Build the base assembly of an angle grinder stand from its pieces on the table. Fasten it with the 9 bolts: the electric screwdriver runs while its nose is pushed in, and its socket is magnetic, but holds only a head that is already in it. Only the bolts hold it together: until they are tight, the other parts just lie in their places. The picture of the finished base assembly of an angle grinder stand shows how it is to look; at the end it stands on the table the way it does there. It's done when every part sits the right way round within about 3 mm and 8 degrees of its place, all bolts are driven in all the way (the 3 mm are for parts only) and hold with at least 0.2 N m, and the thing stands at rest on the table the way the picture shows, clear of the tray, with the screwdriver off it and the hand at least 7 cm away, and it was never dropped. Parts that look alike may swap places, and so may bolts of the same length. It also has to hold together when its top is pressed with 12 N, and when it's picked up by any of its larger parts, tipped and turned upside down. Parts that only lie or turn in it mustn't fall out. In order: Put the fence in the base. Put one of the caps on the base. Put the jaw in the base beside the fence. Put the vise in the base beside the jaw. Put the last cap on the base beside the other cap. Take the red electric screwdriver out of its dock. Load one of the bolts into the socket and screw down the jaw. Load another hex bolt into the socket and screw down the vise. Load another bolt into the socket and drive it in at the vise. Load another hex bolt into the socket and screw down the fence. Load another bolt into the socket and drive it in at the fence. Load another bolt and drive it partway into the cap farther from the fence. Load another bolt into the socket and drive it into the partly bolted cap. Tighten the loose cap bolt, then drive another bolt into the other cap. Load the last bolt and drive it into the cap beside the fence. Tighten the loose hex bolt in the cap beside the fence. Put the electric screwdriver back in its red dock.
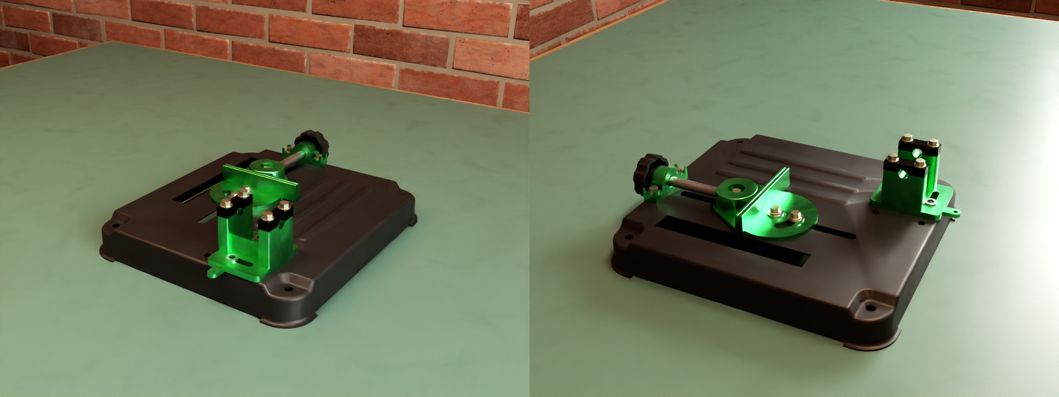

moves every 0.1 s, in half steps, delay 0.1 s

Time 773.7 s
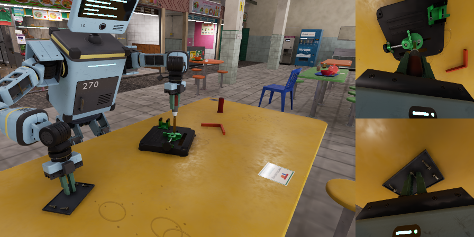C520 R408632408512599492559500580005e330564438 L497585514500600500562500578030e498534590

hold
L500502500
L500504500
L500504500
R500498500 L500504500
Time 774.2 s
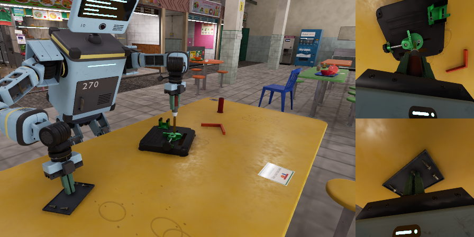C520 R408632408512599492559500580004e330564438 L497586514500600501562499578030e498534590

R500490500 L500504500
R501478498 L500504500
R501466498 L500504500
R502464501 L500504500
R500472500
